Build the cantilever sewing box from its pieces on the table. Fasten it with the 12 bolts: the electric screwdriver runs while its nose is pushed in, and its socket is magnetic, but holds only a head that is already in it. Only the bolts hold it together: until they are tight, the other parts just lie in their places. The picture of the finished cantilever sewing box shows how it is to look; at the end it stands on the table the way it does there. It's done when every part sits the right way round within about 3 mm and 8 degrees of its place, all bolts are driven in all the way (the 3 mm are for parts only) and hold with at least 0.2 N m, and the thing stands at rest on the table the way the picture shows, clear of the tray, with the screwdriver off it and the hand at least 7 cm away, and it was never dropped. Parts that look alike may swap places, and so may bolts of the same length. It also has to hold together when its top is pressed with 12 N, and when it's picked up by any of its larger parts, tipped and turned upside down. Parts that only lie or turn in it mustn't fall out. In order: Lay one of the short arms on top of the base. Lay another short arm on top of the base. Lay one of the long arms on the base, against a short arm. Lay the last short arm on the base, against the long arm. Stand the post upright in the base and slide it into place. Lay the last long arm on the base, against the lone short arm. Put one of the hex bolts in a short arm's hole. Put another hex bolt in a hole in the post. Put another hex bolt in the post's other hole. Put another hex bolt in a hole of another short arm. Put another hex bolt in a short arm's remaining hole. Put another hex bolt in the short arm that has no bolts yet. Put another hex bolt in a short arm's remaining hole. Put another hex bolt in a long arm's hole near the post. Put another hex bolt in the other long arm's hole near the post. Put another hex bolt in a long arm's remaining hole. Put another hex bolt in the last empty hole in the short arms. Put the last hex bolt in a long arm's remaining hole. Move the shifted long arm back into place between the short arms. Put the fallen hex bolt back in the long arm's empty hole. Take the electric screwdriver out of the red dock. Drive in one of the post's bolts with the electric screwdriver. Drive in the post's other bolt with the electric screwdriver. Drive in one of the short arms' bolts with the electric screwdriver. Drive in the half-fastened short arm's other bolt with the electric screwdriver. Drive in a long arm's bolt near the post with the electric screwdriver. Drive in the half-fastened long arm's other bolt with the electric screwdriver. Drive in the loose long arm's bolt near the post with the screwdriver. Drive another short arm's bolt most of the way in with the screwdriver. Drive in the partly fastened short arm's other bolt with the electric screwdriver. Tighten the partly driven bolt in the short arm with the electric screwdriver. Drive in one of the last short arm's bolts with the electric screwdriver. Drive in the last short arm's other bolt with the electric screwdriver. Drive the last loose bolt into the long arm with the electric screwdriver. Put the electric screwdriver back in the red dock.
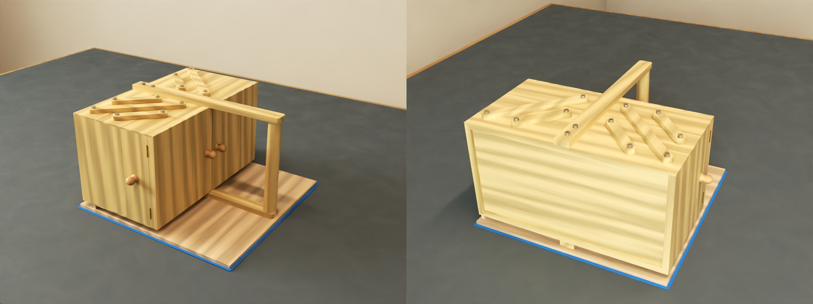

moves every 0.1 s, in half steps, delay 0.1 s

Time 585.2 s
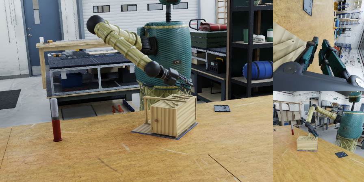C513 R571598706587546519550416477013e441511761

R522506517467482502500
R522506515467482502500
R522508517467480502500
R520506517467480502504
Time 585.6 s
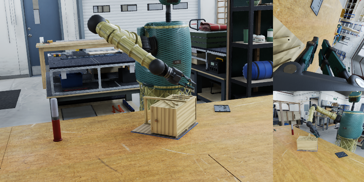C513 R576599709584552518552415505013e443510761

R520504517467480502500
R522504517469480504500
R522506517469480504500
R522506519469478502500
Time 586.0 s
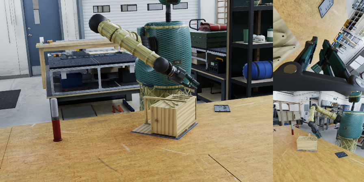C513 R580601713580557518550420533017e445509759

R522504519469478502500
R522504517469478502500
R524502517469478502500
R522502517469478502500
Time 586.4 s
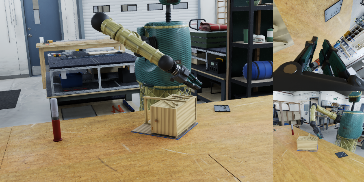C513 R585602717576562517544431558017e449507758

R520502517471476502500
R520504515471476504500
R522506515471476504500
R524506517471474502500
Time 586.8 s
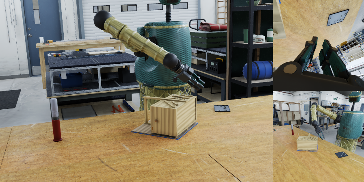C513 R589603720572567515533447578017e453504757

R522506519473474503500
R520506517473474503503
R522506517473474503500
R522508517473474505500
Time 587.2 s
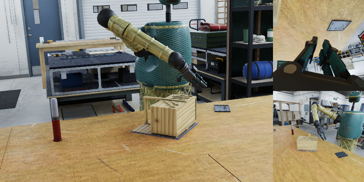C513 R594604724568572515517465592017e459502755

R522512517473474505500
R522514517473472503500
R520514517475472503500
R520514517475472503500
